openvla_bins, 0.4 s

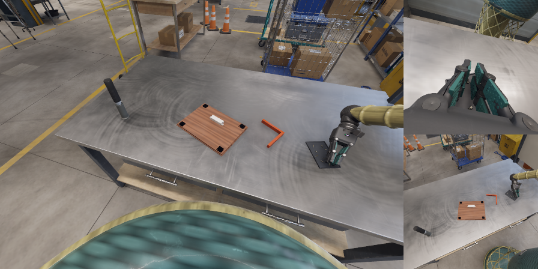R 579 114 722, -46 88 -10, -85 -40 33, 12. Camera 662, 0 -64 -77

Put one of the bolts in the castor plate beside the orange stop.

128 128 127 128 128 128 0
